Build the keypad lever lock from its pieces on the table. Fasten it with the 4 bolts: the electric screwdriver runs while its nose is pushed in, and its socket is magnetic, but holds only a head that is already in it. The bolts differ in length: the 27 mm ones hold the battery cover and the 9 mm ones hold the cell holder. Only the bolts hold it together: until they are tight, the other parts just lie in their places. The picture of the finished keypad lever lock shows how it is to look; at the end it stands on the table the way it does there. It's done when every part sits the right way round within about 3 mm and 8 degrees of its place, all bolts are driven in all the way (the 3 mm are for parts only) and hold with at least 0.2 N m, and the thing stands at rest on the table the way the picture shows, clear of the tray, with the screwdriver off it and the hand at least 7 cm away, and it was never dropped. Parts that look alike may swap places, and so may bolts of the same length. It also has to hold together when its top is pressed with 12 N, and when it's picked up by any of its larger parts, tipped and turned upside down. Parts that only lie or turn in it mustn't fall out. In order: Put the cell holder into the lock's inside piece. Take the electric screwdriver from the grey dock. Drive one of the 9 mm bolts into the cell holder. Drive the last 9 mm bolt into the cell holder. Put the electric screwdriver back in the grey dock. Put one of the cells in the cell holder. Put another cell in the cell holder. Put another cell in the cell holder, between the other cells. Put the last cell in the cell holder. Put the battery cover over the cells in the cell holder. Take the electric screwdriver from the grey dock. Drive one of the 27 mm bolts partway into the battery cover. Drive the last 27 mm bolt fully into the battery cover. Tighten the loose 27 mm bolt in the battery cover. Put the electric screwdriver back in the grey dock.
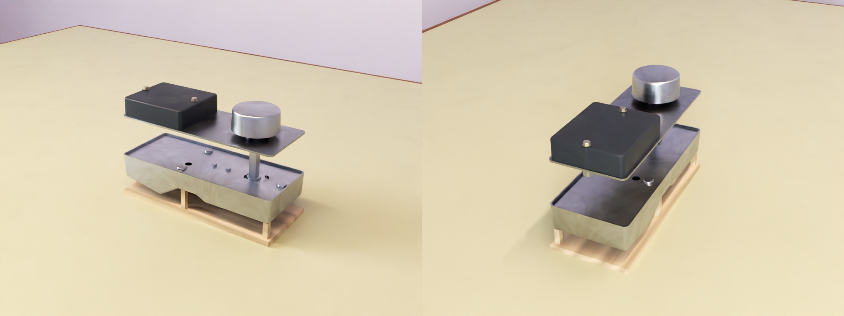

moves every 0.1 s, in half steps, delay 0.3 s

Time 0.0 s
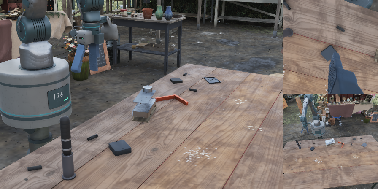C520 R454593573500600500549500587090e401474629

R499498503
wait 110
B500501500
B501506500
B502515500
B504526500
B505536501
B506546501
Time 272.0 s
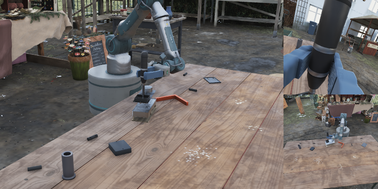C520 R496618646427499432432498573030e509541731

R500500503
R500502500
R499500499
R499498501
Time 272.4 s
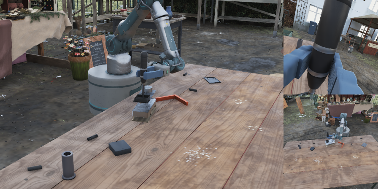C520 R496618646427499432432499573030e509541731

R499498504
hold
R500500503
hold
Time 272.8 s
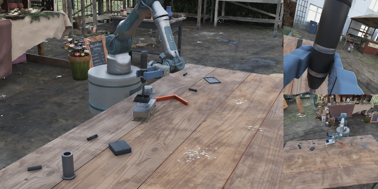C520 R496618646427499432432499573030e509540731

hold
R497500500
hold
R494500500
R496500501
R496500504
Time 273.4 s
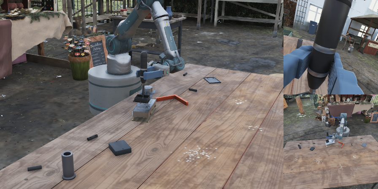C520 R496618646427499432432499573030e509540731

R497500503
R499500501
hold
R499500501499498501500
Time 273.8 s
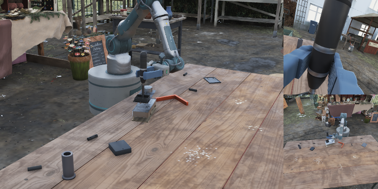C520 R496618646427500432432499573030e509540731

hold
hold
R496500504
R497500506
R499500507
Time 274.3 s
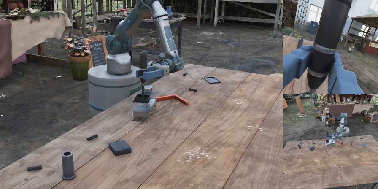C520 R496618646427499431431499573030e509540731

hold
R499502507
R500500506
R502500504
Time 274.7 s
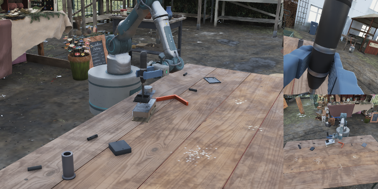C520 R496618646427499431431500573030e509540731

R502502504
R500502506
R499500504
hold
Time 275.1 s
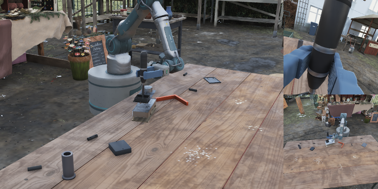C520 R496618646427498431431500573030e509540731

hold
R499502504
R501502504503502500500
R503500503
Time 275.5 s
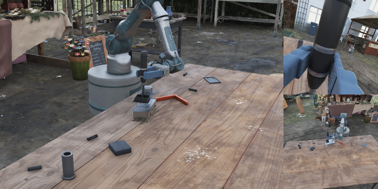C520 R496618646427498431431500573030e509540731

R500500503
hold
hold
R499500504501502499500
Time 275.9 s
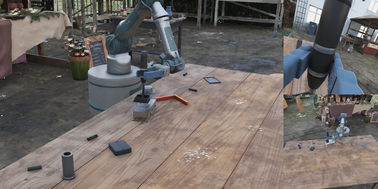C520 R496618646427498432432499573030e509541731

hold
R500502503
R501500501500500500500
R503500500
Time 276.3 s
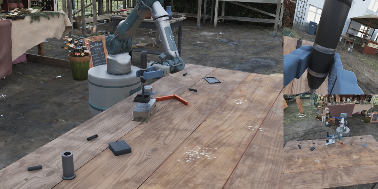C520 R496618646426499433433499574030e509541731

R500500503
hold
hold
R500498503
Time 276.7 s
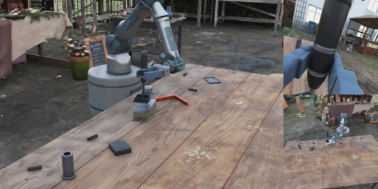C520 R496618646426498433433498574030e510541731

hold
hold
R499500501
R500500500
R500500497
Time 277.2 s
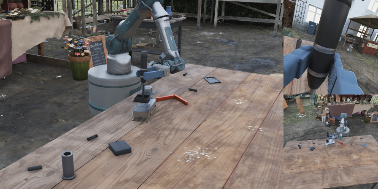C520 R496618646426498433433499574030e509541731

R497500497
hold
R496498501
R499498501
hold
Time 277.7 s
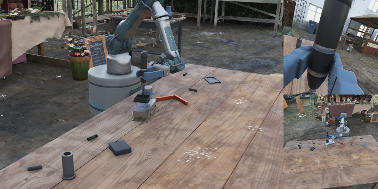C520 R496618646426499433433498574030e509541731

R500500503
hold
R499500501
R496498501
hold
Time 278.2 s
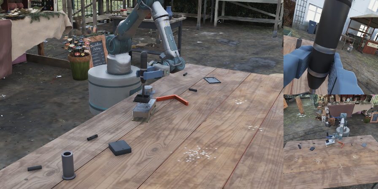C520 R496618646426499433433499574030e509541731

R496500504499498501500
hold
R499500501
hold
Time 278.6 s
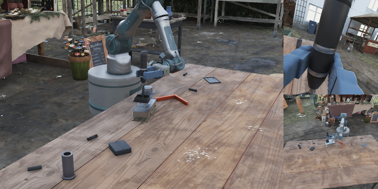C520 R496618646427499432432499573030e509540731

R499500504500504500500
R497500503
hold
R500498500499496501500
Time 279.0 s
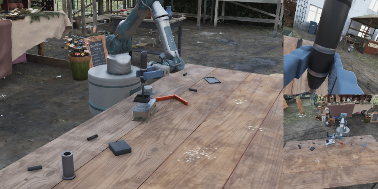C520 R496618646426499433433499574030e509540731

R500498503499494501500
hold
R499502504500498500500
R497502503500498500500
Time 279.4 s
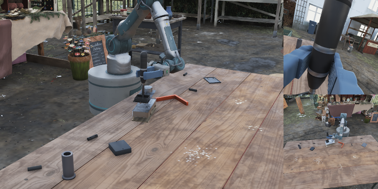C520 R496618646427499431431499573030e509540731

R499500504
R499498501
R500500500501498501500
hold
